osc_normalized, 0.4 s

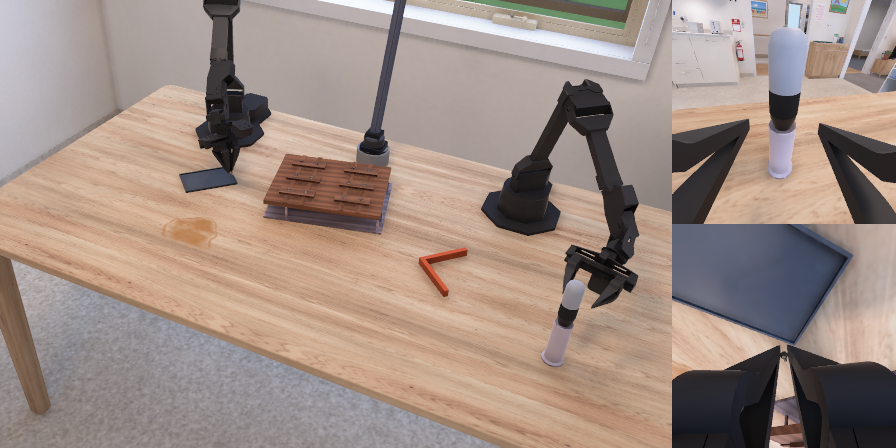R 309 -314 47, 19 27 -94, -95 31 -10, 6. L 525 666 141, 92 -27 -29, -28 -96 0, 62. Camera 1721 614 1085, -74 -31 -59, -42 91 4

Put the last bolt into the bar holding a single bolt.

[-0.039, 0.153, 0.074, -0.234, -0.155, 0.523, 1.00, 0.000, 0.000, 0.000, 0.000, 0.000, 0.000, -0.89]
